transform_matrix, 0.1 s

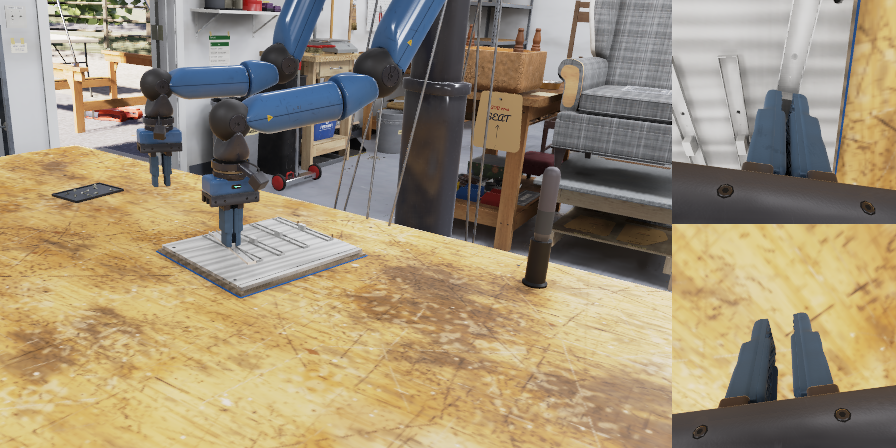R 533 -241 838, 0 1 -100, 98 -19 0, 17. L 565 158 825, 0 0 -100, 100 -10 0, 7. Base. Camera 1116 1162 1244, -59 -74 -32, -79 61 5
right matrix: 0.193 0.981 0.003 0.533 0.981 -0.193 0.009 -0.241 0.009 0.001 -1.000 0.838; gripper: 0.017
left matrix: 0.095 0.995 0.000 0.565 0.995 -0.095 0.003 0.158 0.003 0.000 -1.000 0.825; gripper: 0.007
base: 0.000 0.000 0.000

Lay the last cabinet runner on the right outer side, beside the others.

right matrix: 0.192 0.981 0.002 0.533 0.981 -0.192 0.010 -0.241 0.010 0.000 -1.000 0.838
left matrix: -0.053 0.999 -0.001 0.588 0.999 0.053 0.003 0.124 0.003 -0.001 -1.000 0.823; gripper: 0.000
